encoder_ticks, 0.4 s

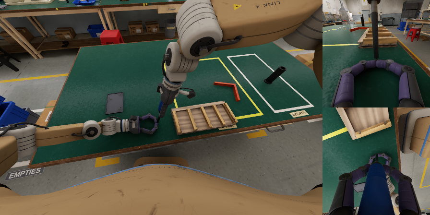R joints 112 2 -102 100 -64 16 22, 338 -3 138, -2 19 -98, -98 17 5, 24, tips 0 -20 146, 0 21 147. L joints 42 40 -92 94 3 22 131, 334 18 8, 16 -97 -19, -99 -17 0, 0, tips 0 7 129, 0 -6 130. Torso joints 430. Base. Head 0 57. Camera 98 1 525, 54 0 -84, 0 -100 0
3324,2068,888,3184,1319,2234,2295,24,0,-20,146,0,21,147,2530,2502,998,3118,2077,2293,3537,0,0,7,129,0,-6,130,430,0,0,2048,2048,2697

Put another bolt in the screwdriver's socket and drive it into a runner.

3314,2063,882,3176,1323,2228,2290,9,0,7,133,0,-18,124,2530,2502,998,3118,2077,2293,3537,0,0,4,127,0,-2,127,430,0,0,2048,2048,2697
